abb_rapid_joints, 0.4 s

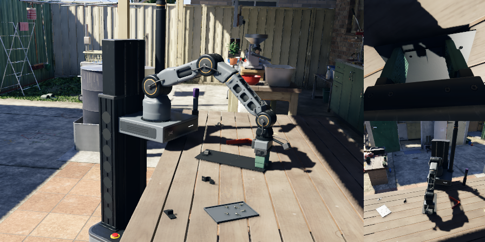R joints -2 60 73 -1 48 -6, 619 14 21, 0 -1 -100, 14 -99 1, 62. Torso joints 480. Base. Camera 1176 -1409 571, -55 80 -25, 82 57 3
MoveAbsJ [-1.6,60.0,72.6,-0.5,48.3,-6.1], vmax, fine, tool0;
g_MoveTo 61.8;
Set_torso [480.0];
Set_base [0.0,0.0,0.0];

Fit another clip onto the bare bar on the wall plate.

MoveAbsJ [-1.5,59.2,73.0,-0.5,48.6,-6.2], vmax, fine, tool0;
Set_base [0.1,0.0,0.0];
